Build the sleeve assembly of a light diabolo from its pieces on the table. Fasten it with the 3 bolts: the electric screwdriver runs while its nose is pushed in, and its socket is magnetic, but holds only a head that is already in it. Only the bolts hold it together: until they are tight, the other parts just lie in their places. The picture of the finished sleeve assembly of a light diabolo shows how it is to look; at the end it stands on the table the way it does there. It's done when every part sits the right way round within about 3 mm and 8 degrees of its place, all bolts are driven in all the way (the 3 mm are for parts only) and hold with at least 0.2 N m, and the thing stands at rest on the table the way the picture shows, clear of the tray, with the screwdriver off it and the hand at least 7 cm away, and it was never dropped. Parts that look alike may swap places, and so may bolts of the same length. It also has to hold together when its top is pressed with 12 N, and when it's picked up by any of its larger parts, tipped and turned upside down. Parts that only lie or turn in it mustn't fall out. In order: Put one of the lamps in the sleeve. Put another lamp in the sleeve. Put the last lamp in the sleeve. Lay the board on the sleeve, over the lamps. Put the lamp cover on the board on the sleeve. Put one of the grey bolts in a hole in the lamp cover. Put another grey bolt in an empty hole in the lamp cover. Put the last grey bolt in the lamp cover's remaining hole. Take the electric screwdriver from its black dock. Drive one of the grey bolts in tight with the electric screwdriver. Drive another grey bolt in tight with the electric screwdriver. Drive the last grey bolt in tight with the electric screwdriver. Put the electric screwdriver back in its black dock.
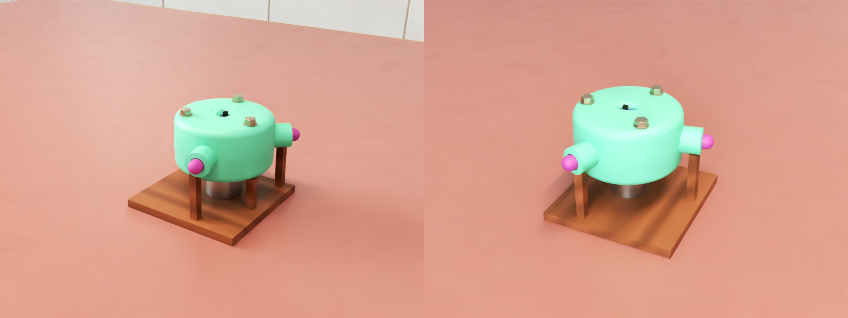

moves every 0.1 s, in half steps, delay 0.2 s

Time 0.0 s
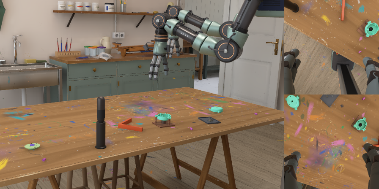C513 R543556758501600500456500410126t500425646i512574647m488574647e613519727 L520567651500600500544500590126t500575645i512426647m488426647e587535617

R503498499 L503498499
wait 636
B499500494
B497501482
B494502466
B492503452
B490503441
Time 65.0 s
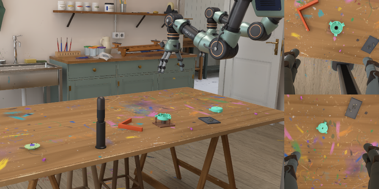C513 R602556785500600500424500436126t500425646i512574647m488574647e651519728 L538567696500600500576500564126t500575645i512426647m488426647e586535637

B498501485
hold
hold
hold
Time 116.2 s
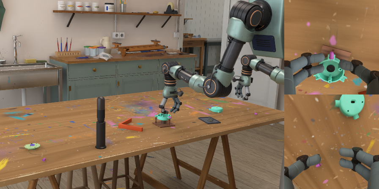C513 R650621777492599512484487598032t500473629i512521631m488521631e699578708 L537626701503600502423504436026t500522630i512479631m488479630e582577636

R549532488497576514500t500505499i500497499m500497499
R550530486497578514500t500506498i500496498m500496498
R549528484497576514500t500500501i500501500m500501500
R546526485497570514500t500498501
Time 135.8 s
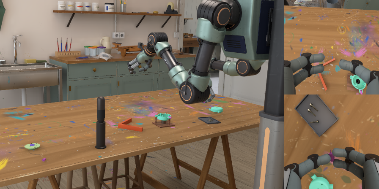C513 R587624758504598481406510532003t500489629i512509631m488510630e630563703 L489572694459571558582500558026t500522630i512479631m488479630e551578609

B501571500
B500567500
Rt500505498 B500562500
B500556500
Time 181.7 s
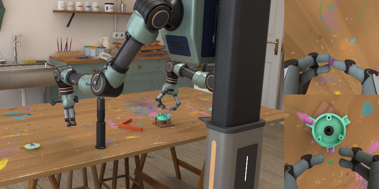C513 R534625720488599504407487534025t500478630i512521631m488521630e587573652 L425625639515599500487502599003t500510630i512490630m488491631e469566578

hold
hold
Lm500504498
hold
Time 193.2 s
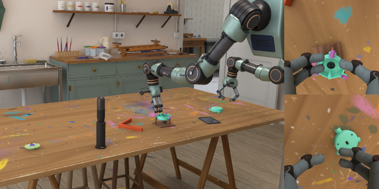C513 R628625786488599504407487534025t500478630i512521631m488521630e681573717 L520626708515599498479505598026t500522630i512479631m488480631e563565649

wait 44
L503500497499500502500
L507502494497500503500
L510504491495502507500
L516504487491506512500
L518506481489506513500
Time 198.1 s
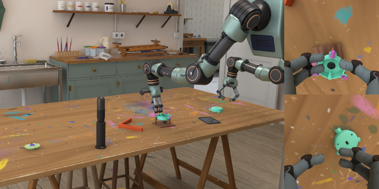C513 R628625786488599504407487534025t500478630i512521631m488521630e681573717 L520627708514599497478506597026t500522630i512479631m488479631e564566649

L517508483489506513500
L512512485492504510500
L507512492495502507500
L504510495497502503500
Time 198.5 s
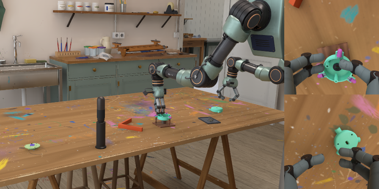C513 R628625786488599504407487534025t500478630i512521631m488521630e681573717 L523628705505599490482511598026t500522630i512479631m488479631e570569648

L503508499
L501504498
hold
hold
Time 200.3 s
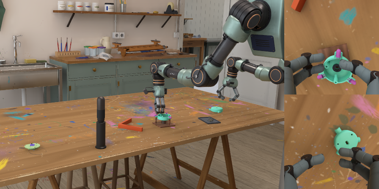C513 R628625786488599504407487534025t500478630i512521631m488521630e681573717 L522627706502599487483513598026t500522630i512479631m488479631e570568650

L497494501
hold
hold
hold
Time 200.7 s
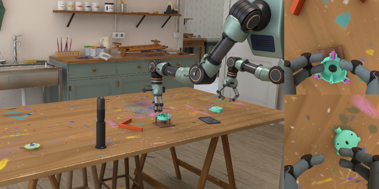C513 R628625786488599504407487534025t500478630i512521631m488521630e681573717 L520626708502599487483513598026t500522630i512479631m488479631e568566653

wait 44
L504500495
L508502490
L512506485498500499500
L515510482
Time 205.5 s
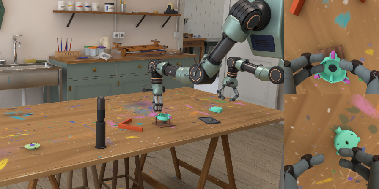C513 R628625786488599504407487534025t500478630i512521631m488521630e681573717 L520626708502599487483513598026t500522630i512479631m488479631e568566652

L515512482496500499500
L513512483
L509510488
L507510492
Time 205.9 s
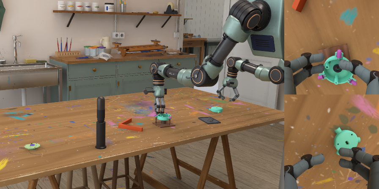C513 R628625786488599504407487534025t500478630i512521631m488521630e681573717 L523628705502599486483515597026t500522630i512479631m488479631e570568650

L501506496
L501506498
hold
hold
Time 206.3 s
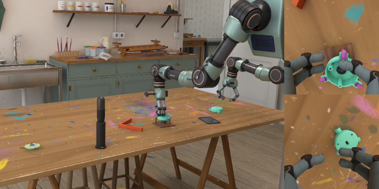C513 R628625786488599504407487534025t500478630i512521631m488521630e681573717 L524631703503599485483515597025t500522630i512479631m488479631e571569649

hold
Lt500502501
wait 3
Lt500502501
L501496498
L499494497
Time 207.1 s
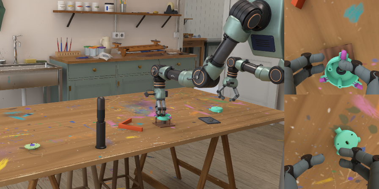C513 R628625786488599504407487534025t500478630i512521631m488521630e681573717 L524631703503599485483515597025t500521629i512479631m488479631e571569649

L498488499
L497484501
L493482506
L490484511t500499500
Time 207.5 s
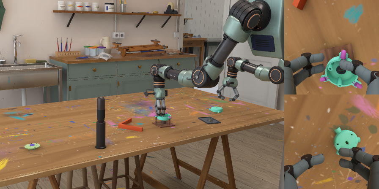C513 R628625786488599504407487534025t500478630i512521631m488521630e681573717 L523629703503599485483515597027t500523630i512479631m488479631e571569649

L487486517
L487488517
L489490513
L491494507
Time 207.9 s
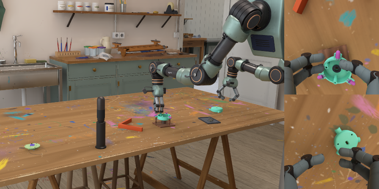C513 R628625786488599504407487534025t500478630i512521631m488521630e681573717 L521627706503599485483515597026t500522630i512479631m488479631e569567652

L497498503
hold
hold
L501496498
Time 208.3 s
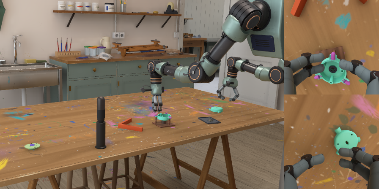C513 R628625786488599504407487534025t500478630i512521631m488521630e681573717 L519626708503599485483515597026t500522630i512479631m488479631e567564654

hold
L501498498
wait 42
L503498497
L505500493502500501500
L511504487504500501500
L515508482504500501500
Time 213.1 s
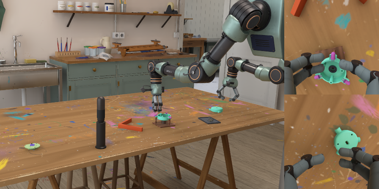C513 R628625786488599504407487534025t500478630i512521631m488521630e681573717 L519626708503599485483515597026t500522630i512479631m488479631e567564654

L518512479504500501500
L518512481506500500500
L514512486
L509512493
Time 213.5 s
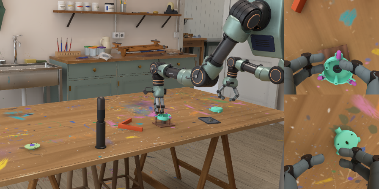C513 R628625786488599504407487534025t500478630i512521631m488521630e681573717 L522628705502599488483512598026t500522630i512479631m488479631e570568649

L506510496
L503508497
hold
L503502497
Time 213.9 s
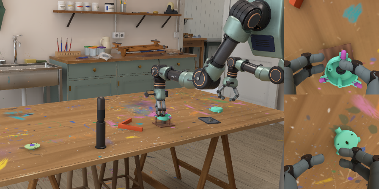C513 R628625786488599504407487534025t500478630i512521631m488521630e681573717 L524631703502599489483511598026t500522629i512479631m488479631e571570646

hold
hold
hold
Lt500501501
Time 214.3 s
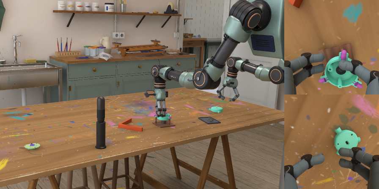C513 R628625786488599504407487534025t500478630i512521631m488521630e681573717 L524631703502599490483510598025t500522629i512479631m488479631e572570646

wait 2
L501498498
L501496498
L501492498
L498486499t500501501
L494484504
L489482513t500500499
L487482517
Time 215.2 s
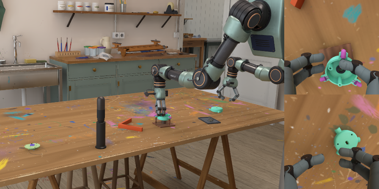C513 R628625786488599504407487534025t500478630i512521631m488521630e681573717 L523629703502599489483511598026t500523630i512479631m488479631e571570646

L487484519
L488488515
L491492507
L495494502
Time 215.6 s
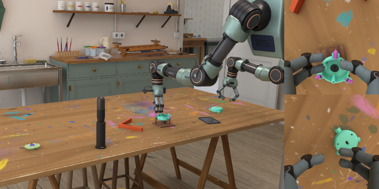C513 R628625786488599504407487534025t500478630i512521631m488521630e681573717 L520627707502599489483511598026t500522629i512479631m488479631e569567650

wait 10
L503498499
hold
hold
hold
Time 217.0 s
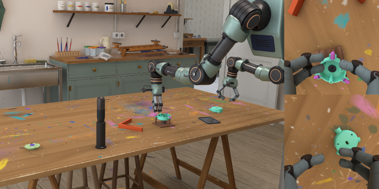C513 R628625786488599504407487534025t500478630i512521631m488521630e681573717 L519626708502599489483511598026t500522629i512479631m488479631e568566651

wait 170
B500502500
B500508500
B500517500
B500526500
B500534500
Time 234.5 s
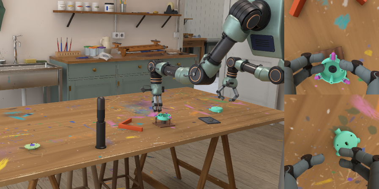C513 R627626785487599504407487535025t500478630i512521631m488521630e680573717 L518626707502599489483511598026t500522629i512479631m488479631e567566651

B500542499
B500549499
B500555500
B501560500
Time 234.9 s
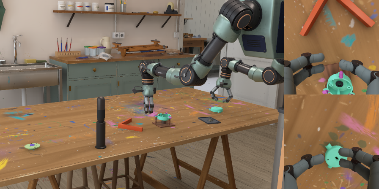C513 R615625776487599504407487535025t500478630i512521631m488521630e669573709 L506626698502599489483511598026t500522629i512479631m488479631e556566643

B501564499
B500570499
B500571500
B500573500
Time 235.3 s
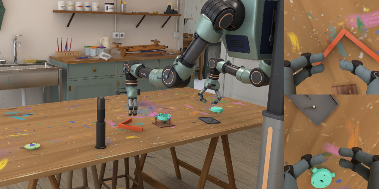C513 R594626761487599504407487535025t500478630i512521631m488521630e649573695 L485626684502599489483511598026t500522629i512479631m488479631e536566629

B500574499
B500573499
B501572500
B501568500
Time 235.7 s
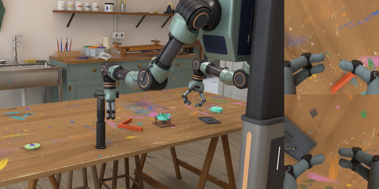C513 R569625743488599504407487535025t500478630i512521631m488521630e624573677 L460626666502599489483511598026t500522629i512479631m488479631e511566612

B500567500
B500561499
B500557499
B500550500
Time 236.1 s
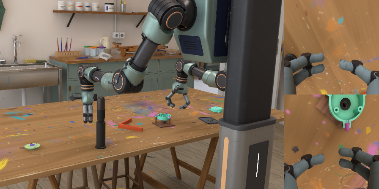C513 R545625727488599504407487535025t500478630i512521631m488521630e600573661 L436626650502599489483511598026t500522629i512479631m488479631e487566595

B500544500
B500536500
B500528500
B500520500
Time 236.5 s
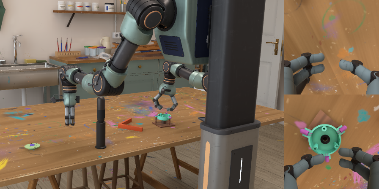C513 R529625715488599505407487535025t500478630i512521631m488521630e583573648 L420626638502599490484511598026t500522629i512479631m488479631e470566583

B500511499
hold
hold
hold
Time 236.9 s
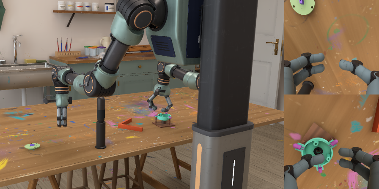C513 R523625711488599505407487535025t500478630i512521631m488521630e575573643 L414626634502599490484511598026t500522629i512479631m488479631e462566578

hold
hold
hold
hold
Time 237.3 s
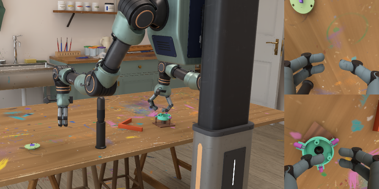C513 R524625712488599504407487535025t500478630i512521631m488521630e576573643 L415626635502599489484511598026t500522629i512479631m488479631e462566578

hold
hold
hold
hold
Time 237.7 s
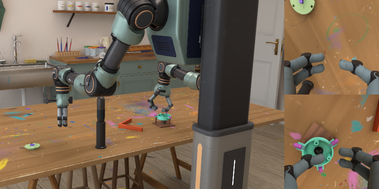C513 R523625712488599504407487535025t500478630i512521631m488521630e575573643 L414626635502599489484511598026t500522629i512479631m488479631e462566578

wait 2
Lt500501501i500499500m500499500
Lt500508509i500491508m500492507
Lt500523516i500474516m500473516
Lt500541516i500460516m500460516
Lt500539508i500458507m500457507
hold
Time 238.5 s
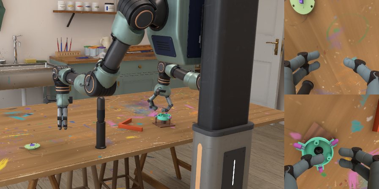C513 R523625712488599504407487535025t500478630i512521631m488521630e575573643 L414626635502599489484511598059t500538642i512462644m488462644e462566578

Lt500514498i500487498
Lt500507498
hold
hold
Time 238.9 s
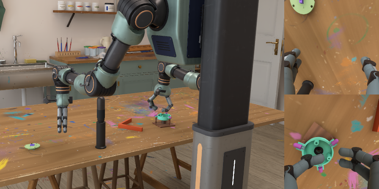C513 R523625712488599504407487535025t500478630i512521631m488521630e575573643 L414626635502599489484511598126t500573646i512427647m488427647e462566578

hold
hold
Lt500494500i500504500m500504500
L501492498500502500500t500487500i500511500m500511500
L498488495500506500500t500488500i500511500m500511500
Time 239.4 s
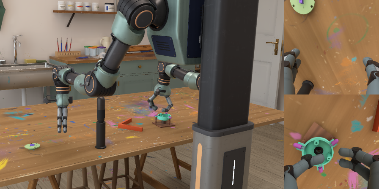C513 R523625712488599504407487535025t500478630i512521631m488521630e575573643 L414626635502599489484511598126t500575645i512427647m488427647e462566578

L487486484503520499500t500491499i500510499m500510499
L475490476503536497500t500493499i500510499m500510499
L461496462504556495500t500495500i500511500m500511500
L451500454506570496500t500495500i500512500m500512500
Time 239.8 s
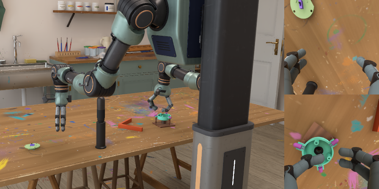C513 R523625712488599504407487535025t500478630i512521631m488521630e575573643 L412624633502599490493510599103t500560645i512441647m488441647e461566577

L445504448506578496500t500494500i500511500m500510500
L441508446506582496500t500492500i500505500m500505500
L443512445506582496500t500491500i500503500m500503500
L447510447505580498500t500501501i500503500m500503500
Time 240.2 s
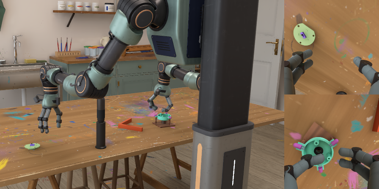C513 R523625712488599504407487535025t500478630i512521631m488521630e575573643 L402625624501600493542506590082t500553645i512454647m488454647e455566570

L453506453504574499500t500494501i500510500m500510500
L457500461504568499500t500483499i500516499m500516499
L470498472503548499500t500476497i500517498m500517498
L481498482502530501500t500502499i500493500m500493500
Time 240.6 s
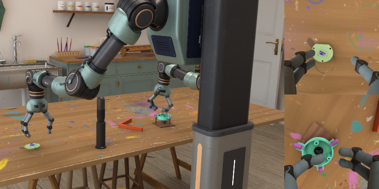C513 R523625711488599504407487535025t500478630i512521631m488521630e575573643 L391627614500600496584502554070t500547646i512461647m488460647e449564561

L493498491502514501500
L499498496
L503498499500500500500
hold
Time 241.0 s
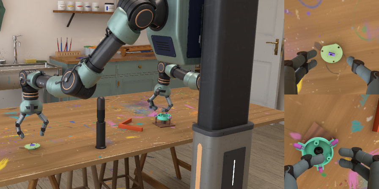C513 R523625712488599504407487535025t500478630i512521631m488521630e575573643 L387627611499600498593501537066t500542645i512460647m488460647e446563558

hold
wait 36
L503504499
L503510497502500501500
L503522497
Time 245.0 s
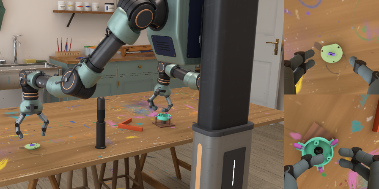C513 R523625712488599504407487535025t500478630i512521631m488521630e575573643 L387627611499600498593501537071t500545645i512457647m488457646e446563558

L503530497504498499500
L503534497
L504534495
L503528497
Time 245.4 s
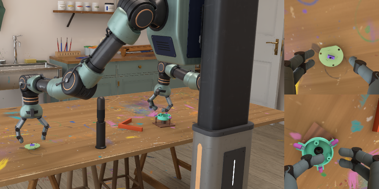C513 R523625712488599504407487535025t500478630i512521631m488521630e575573643 L387633611500600500592500538071t500545645i512457647m488457646e446563558

L503518499
L501508498
L501504496
hold
